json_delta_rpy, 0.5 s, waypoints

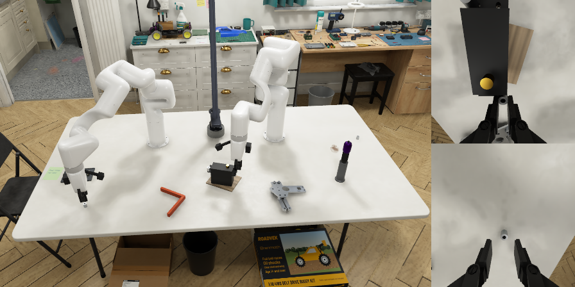R 543 -618 834, -1 1 -100, 98 21 0, 36. L 435 80 875, 0 0 -100, -95 30 0, 14. Camera 1769 -90 1938, -82 4 -58, 6 100 -2

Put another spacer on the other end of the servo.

{"left": {"position": {"x": 2.1, "y": 1.8, "z": 0.0}, "rotation": {"roll": 0.0, "pitch": 0.0, "yaw": -0.5}, "grip": 0.07}}
